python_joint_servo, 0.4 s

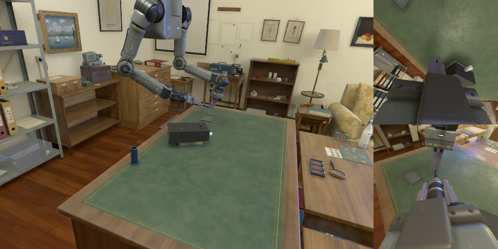R joints -26 10 -32 90 -19 2 -26, 251 75 239, 52 77 -37, 85 -50 16, 37. L joints -3 -10 15 83 -31 -97 71, 332 191 187, -28 -17 -95, 79 -60 -12, 2. Torso joints 737. Base. Camera 783 -1431 750, -34 85 -40, 92 39 5
right.servo_j([-0.459, 0.173, -0.564, 1.569, -0.324, 0.033, -0.448])
right.gripper.move(0.037)
left.servo_j([-0.052, -0.180, 0.254, 1.447, -0.544, -1.689, 1.247])
left.gripper.move(0.002)
torso.move(0.737)
base.move(0.000, 0.000, 0.000)

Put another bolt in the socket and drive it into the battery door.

right.servo_j([-0.457, 0.170, -0.565, 1.567, -0.322, 0.028, -0.448])
right.gripper.move(0.027)
left.servo_j([-0.054, -0.180, 0.252, 1.443, -0.543, -1.686, 1.247])
left.gripper.move(0.000)
